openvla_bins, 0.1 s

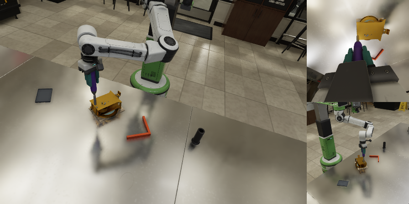R -288 -97 907, -13 72 69, 63 -48 61, 30. Base. Camera 846, 17 -72 -68

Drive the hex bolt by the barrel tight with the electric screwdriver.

128 128 128 128 128 128 1 128 128 128
